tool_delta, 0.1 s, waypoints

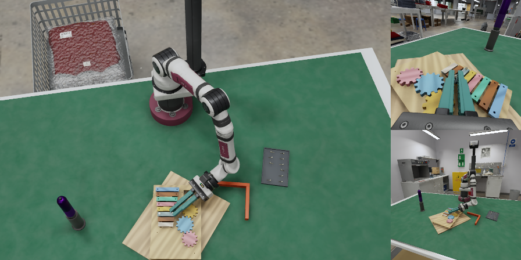R -82 1451 523, -77 29 -57, -60 -1 80, 6. Camera 1504, -1 87 50, 100 1 0

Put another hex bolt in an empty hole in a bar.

R496500501500500500494
